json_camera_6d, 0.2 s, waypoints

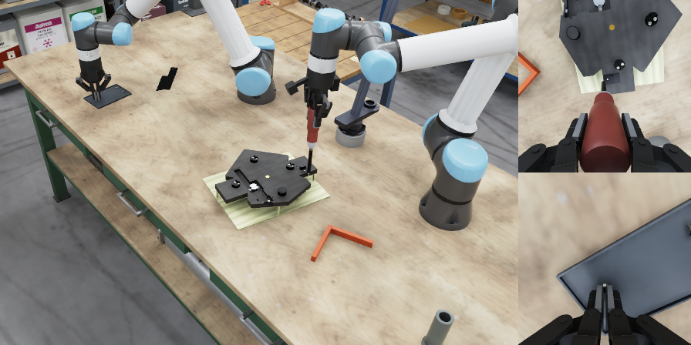R -599 -289 1916, -3 78 63, 96 -16 25, 2. L 154 -158 1459, -7 80 60, -34 -59 73, 36. Camera 1063, 4 -77 -64
{"right": {"position": [-0.599, -0.289, 1.916], "rotation": [-0.295, -0.605, 0.740, 0.955, -0.160, 0.250], "gripper": 0.002}, "left": {"position": [0.154, -0.158, 1.459], "rotation": [-0.937, 0.155, -0.312, -0.342, -0.586, 0.735], "gripper": 0.036}}

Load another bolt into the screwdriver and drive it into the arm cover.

{"right": {"position": [-0.598, -0.289, 1.917], "rotation": [-0.295, -0.603, 0.741, 0.955, -0.161, 0.249], "gripper": 0.000}, "left": {"position": [0.154, -0.157, 1.462], "rotation": [-0.938, 0.159, -0.309, -0.339, -0.615, 0.712], "gripper": 0.027}}
